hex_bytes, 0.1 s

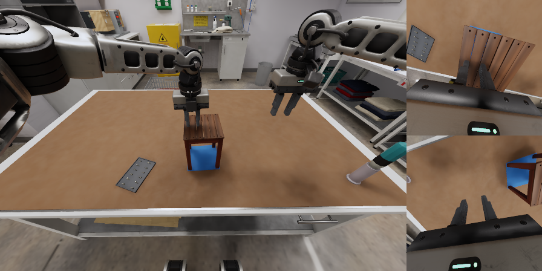R 248 246 366, 1 100 0, -100 1 0, 33. L -38 316 394, 0 100 -1, 100 0 8, 25. Base. Head 0 44. Camera 531, 0 70 72, 100 0 0

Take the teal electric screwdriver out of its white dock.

81F73380F7FF801870A167FE8037BF800800800C65800800800800800
